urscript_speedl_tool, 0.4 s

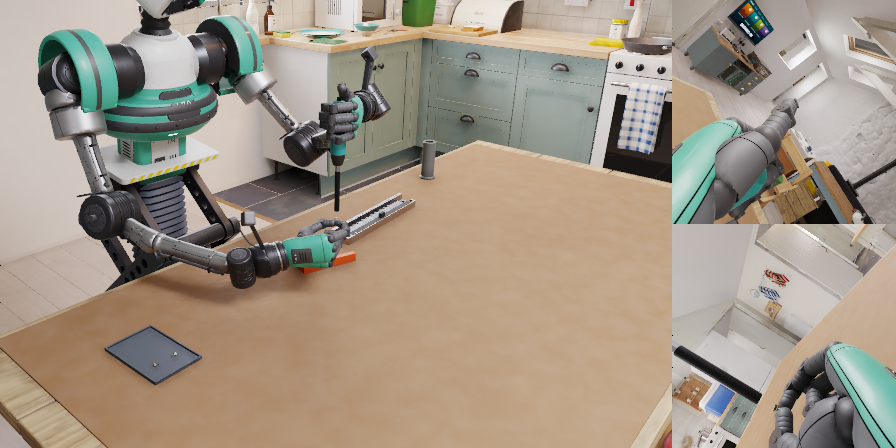R 10 521 1181, 50 -17 85, 86 -4 -52, 0, tips 18 40 106, 19 52 108, 7 45 63, -10 43 56, -22 41 51. L -46 284 1150, -90 -4 -44, -44 1 90, 0, tips 65 -96 79, 21 -45 80, 5 -43 81, -11 -36 77, -29 -50 77. Base. Camera 658, 0 41 91, 100 -1 0

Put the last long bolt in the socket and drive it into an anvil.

speedl(in_tool([0.009, 0.001, 0.003, 0.00, 0.00, 0.00]), a=5) # right
rq_move(255) # right
set_thumb([0.000, 0.000, 0.000]) # right
set_index([0.000, 0.000, 0.000]) # right
set_middle([0.000, 0.000, 0.000]) # right
set_ring([0.000, 0.000, 0.000]) # right
set_little([0.000, 0.000, 0.000]) # right
speedl(in_tool([0.000, 0.000, 0.000, 0.00, 0.00, 0.00]), a=5) # left
rq_move(255) # left
set_thumb([0.000, 0.000, 0.000]) # left
set_index([0.000, 0.000, 0.000]) # left
set_middle([0.000, 0.000, 0.000]) # left
set_ring([0.000, 0.000, 0.000]) # left
set_little([0.000, 0.000, 0.000]) # left
set_base([0.000, 0.000, 0.000])
